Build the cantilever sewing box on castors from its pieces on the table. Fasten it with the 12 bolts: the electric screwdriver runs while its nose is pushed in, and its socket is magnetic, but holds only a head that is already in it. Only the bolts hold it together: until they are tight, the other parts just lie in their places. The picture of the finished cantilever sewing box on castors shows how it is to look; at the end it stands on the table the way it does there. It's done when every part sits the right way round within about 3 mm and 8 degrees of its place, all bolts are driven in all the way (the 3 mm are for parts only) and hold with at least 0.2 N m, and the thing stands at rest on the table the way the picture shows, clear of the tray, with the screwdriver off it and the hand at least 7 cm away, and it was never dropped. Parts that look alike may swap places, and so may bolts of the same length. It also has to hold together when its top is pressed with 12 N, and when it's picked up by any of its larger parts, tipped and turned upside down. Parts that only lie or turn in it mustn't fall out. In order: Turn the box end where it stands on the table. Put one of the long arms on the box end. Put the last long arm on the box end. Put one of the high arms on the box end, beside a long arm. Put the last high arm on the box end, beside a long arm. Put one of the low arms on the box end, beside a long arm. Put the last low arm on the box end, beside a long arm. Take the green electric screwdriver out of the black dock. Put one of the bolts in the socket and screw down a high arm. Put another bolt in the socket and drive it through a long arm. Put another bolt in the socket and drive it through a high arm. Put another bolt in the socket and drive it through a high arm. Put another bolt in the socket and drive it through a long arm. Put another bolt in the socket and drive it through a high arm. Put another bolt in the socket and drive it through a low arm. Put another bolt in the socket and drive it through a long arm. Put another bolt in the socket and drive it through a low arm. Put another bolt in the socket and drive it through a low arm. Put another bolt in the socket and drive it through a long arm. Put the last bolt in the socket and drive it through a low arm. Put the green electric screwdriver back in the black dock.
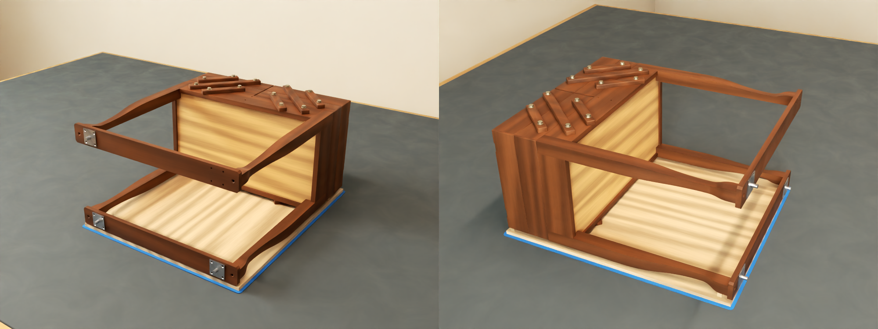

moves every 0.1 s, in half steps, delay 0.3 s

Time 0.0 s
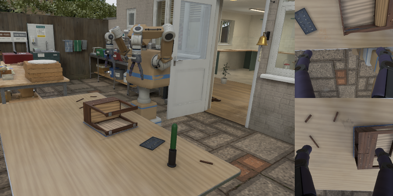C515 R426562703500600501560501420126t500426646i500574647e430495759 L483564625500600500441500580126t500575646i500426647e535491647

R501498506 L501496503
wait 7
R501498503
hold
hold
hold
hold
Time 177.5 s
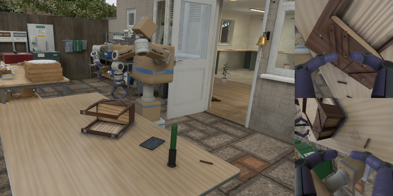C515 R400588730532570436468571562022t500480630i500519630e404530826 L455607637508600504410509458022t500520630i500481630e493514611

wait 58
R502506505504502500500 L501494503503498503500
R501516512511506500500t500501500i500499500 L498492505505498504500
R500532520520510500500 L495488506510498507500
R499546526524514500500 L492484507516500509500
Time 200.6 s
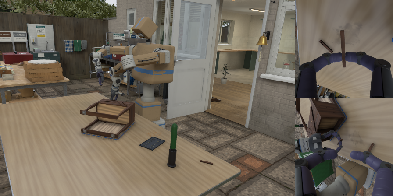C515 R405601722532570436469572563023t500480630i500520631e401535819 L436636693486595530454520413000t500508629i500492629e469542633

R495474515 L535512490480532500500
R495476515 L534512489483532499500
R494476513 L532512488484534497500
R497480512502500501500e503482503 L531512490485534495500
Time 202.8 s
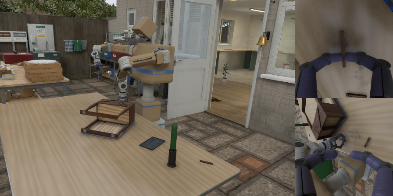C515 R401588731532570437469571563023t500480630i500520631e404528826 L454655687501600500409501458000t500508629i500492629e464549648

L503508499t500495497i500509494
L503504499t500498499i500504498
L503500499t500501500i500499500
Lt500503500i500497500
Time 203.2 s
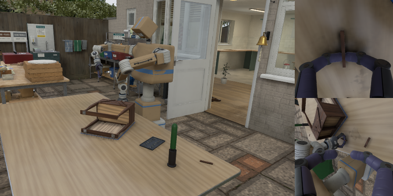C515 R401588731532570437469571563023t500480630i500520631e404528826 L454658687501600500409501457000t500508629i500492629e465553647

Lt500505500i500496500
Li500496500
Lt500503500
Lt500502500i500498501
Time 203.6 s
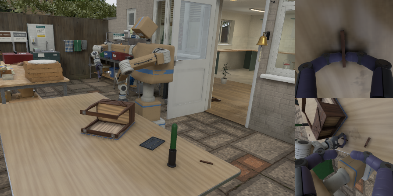C515 R401588731532570437469571563023t500480630i500520631e404528826 L454659687501600500410501457005t500511629i500489629e465553647

Lt500503500i500496501
L509498495t500504501i500496501
L515496491i500496501
L518496489
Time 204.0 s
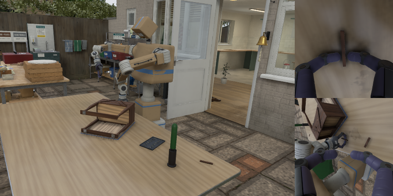C515 R401588731532570437469571563023t500480630i500520631e404528826 L454658687501600500409501457014t500516629i500485630e465553647

L518496490t500501500
L516496494
L513496499
L510498502
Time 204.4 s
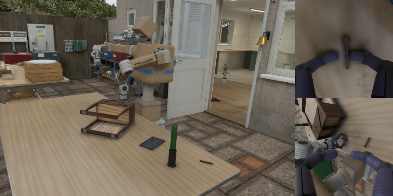C515 R401588731532570437469571563023t500480630i500520631e404528826 L457658685501600500410501457020t500519630i500482631e466553645

L507498503
L506492501
L504488500
L501484498
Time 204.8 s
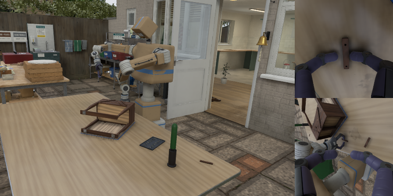C515 R401588731532570437469571563023t500480630i500520631e404528826 L458658685501600500410501457021t500519630i500482631e466553645

L499482497
L501486498
hold
hold
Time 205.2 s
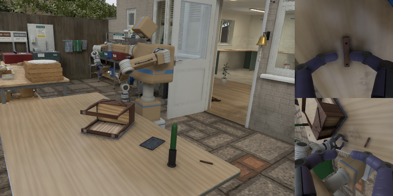C515 R401588731532570437469571563023t500480630i500520631e404528826 L458655685501600500410501457021t500519630i500482631e466551644

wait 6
L500500500
L499506502499500502500
L497510501
L497512501
L497512501
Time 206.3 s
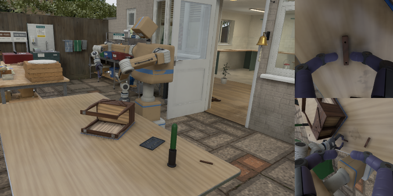C515 R401588731532570437469571563023t500480630i500520631e404528826 L458656685500600500410500457021t500519630i500482631e466551644

L500508500
L501506498
L503504499
L503502499
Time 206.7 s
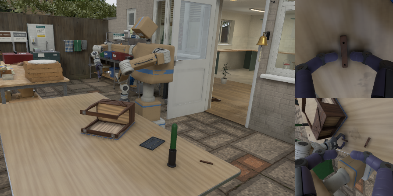C515 R401588731532570437469571563023t500480630i500520631e404528826 L457658686500600500409500457021t500519630i500482631e466553645

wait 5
Lt500496501i500504501
L502502501t500497499i500504499
Lt500494497i500508496
Lt500493496i500511494
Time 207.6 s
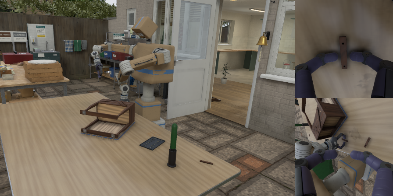C515 R401588731532570437469571563023t500480630i500520631e404528826 L457659686500600500409500458019t500518630i500482630e466554645

Li500509496
Lt500496499
L503500499t500495499i500507498
Li500508497
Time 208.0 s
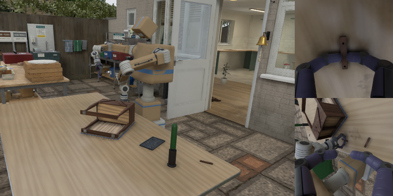C515 R401588731532570437469571563023t500480630i500520631e404528826 L457659686500600500409500457007t500513627i500489627e466554646

Lt500494498i500509497
hold
hold
Li500509496
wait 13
L503498499
L503496499
L503492499t500494497i500510495
L503486499t500493497
L503478499
L503468499i500511495
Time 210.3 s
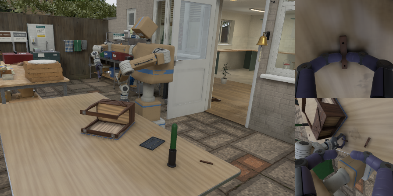C515 R401588731532570437469571563023t500480630i500520631e404528826 L457659686500600500410500457006t500512629i500489629e466554646

L501456498
L501444498t500493496
L504430491i500511494
L507422485
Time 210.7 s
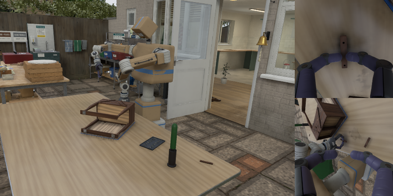C515 R401588731532570437469571563023t500480630i500520631e404528826 L457653686500600500409500457006t500512630i500489629e465550644

L506418481
L507418479
L509418475e512432475
Re497502497 L509416475
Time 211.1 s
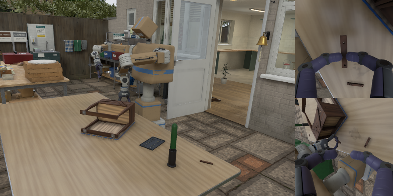C515 R401588731532570437469571563023t500480630i500520631e404528826 L457637683499600500410500457006t500512630i500489630e466538639

L509416475
L511420476
L510416469
L513430462
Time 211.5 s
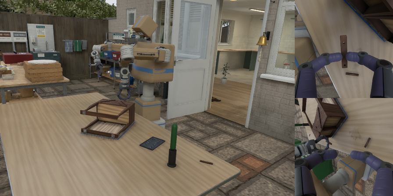C515 R402588731532570437469571563023t500480630i500520631e404528826 L458621678499600500410500457006t500512630i500489630e469525633

L518452442t500492495e550462452
L522476427
L522494418500500500500
L520500417498500504500
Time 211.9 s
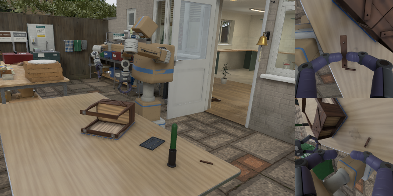C515 R401588731532570436469571563023t500480630i500520631e404529826 L460607670499600500410499457006t500512630i500489630e478514625

L522504418495500506500
L523506425493500510500
L520524441494500508500
L515540463496500505500
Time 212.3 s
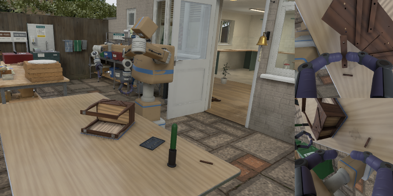C515 R401588731532570437469571563023t500480630i500520631e404529826 L464606653497600499410497458006t500512630i500489630e491514612

L508540482498500504500
L506528496e497518497
L504514500
hold
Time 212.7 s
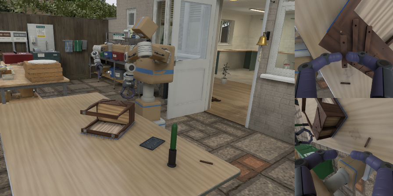C515 R401588731532571437469571563023t500480630i500520631e404529826 L467613644493600497410492458006t500512630i500489630e497520606

hold
hold
hold
hold
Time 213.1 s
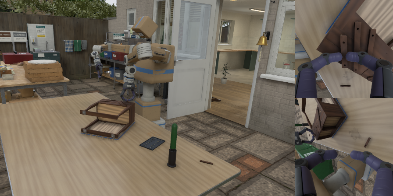C515 R401588731532571437469571563023t500480630i500520631e404528826 L467615644492600497410492458006t500512630i500489630e497521606

hold
L504498502
L504502502498500499500
L504506502
L504506502
L504506502
hold
L502502501
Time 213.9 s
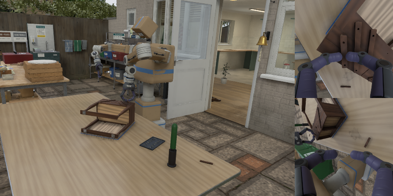C515 R401588731532571437469571563023t500480630i500520631e404528826 L467616644493600496410492458006t500512630i500489630e496522607

hold
L503502499
L503502499
L502502501
